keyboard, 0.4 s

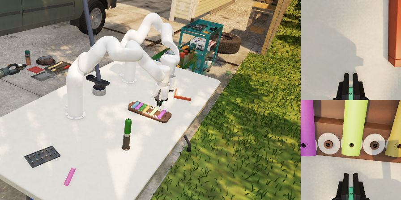R 187 976 1686, 0 100 0, -94 0 33, 7. L 239 975 1837, 0 100 0, 95 0 -33, 6. Camera 1010, 6 49 87, 99 -12 0

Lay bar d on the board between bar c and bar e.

R> d1 f7 w2 z2 L> a1 f8 s2 z2
